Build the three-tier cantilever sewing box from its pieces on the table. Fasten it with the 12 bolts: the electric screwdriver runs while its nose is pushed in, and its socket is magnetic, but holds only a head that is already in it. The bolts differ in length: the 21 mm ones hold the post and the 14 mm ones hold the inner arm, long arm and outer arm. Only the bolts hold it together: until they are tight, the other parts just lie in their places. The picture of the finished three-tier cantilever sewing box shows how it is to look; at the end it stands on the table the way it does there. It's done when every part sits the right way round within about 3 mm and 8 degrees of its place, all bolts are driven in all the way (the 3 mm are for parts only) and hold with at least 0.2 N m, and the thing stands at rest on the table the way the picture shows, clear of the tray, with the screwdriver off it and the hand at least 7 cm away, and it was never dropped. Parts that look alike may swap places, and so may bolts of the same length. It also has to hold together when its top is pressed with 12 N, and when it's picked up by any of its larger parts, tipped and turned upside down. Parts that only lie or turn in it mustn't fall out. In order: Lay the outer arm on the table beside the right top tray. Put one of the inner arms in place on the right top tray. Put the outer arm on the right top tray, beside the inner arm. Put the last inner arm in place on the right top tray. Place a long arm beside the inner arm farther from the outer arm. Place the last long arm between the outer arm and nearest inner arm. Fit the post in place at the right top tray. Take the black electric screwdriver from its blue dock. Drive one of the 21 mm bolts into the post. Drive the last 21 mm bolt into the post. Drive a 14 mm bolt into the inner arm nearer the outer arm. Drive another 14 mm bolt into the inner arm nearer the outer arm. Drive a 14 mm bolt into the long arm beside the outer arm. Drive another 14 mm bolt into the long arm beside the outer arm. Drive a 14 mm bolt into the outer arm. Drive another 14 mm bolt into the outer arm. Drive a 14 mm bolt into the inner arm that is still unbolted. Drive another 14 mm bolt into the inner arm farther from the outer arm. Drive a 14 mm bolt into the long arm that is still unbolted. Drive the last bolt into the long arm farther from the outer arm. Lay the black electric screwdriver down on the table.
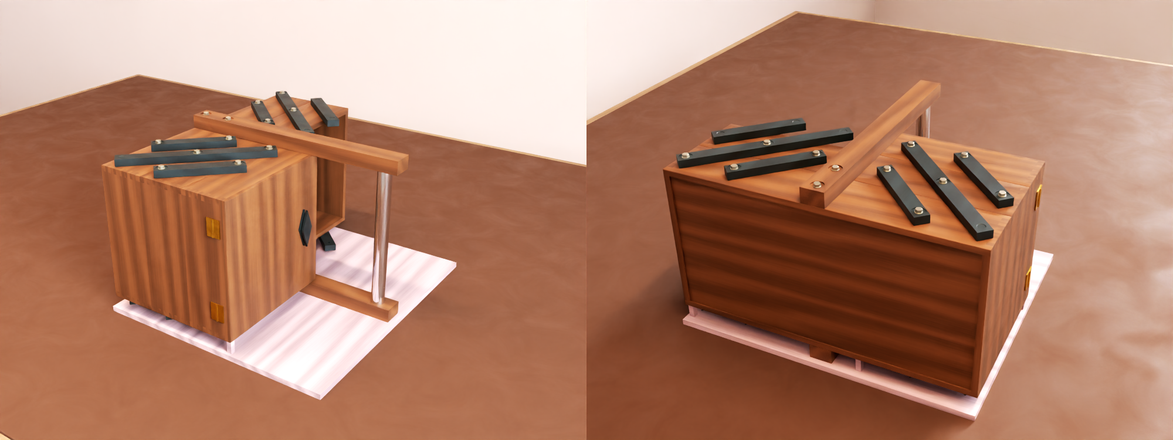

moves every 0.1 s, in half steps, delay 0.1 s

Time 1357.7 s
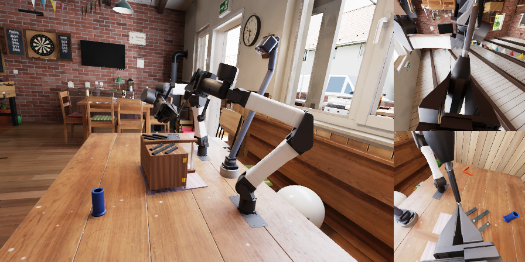C514 R484536476549538422430464438001 L486512475437487577426480436034

R506486505498500504500 L509452491506496519500
R498500504503504506500 L509442493508496523500
R494508501505506507500 L507438491506496525500
R492512501507506509500 L505436488507496527500
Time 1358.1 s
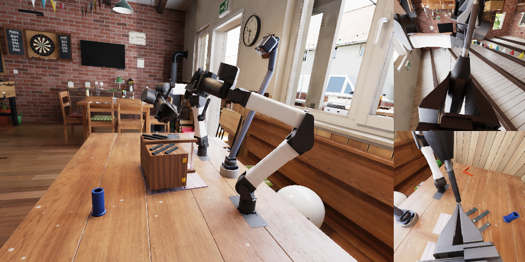C514 R484537476549539422430465438001 L488510474438484577426480436034

R492512501507506509500 L505436486
R492510501
L507436489505496527500
R496502500
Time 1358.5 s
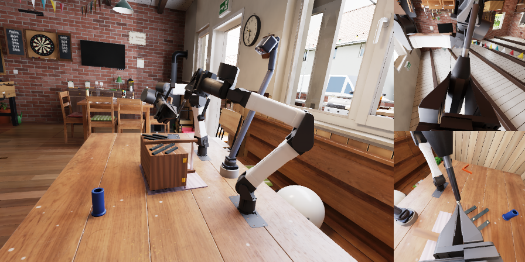C514 R483538476547542422430465438001 L487510474437484576426480435034

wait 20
R498496500500502502500
R502486500494498501500 L507440493508498525500
R504478498488496501500 L504442496508498523500
R504476498488496503500 L502444496
R504474498486496503500 L500446496508498521500
R508470499484494502500 L498454496506498519500
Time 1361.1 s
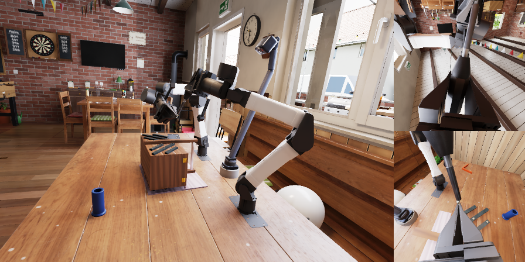C514 R483538476547542422430464438001 L487510474437485576426480435034

R510466501484494502500 L496460496504498517500
R512462501482492500500 L497466494505496515500
R514460503 L495470493505496513500
hold
L495470493
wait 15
R514464503486494499500
R510470501492498495500 L499468494
R512472501495498493500
R520464502489494493500 L499472494503496512500
R524460502486492495500 L497476494503496510500
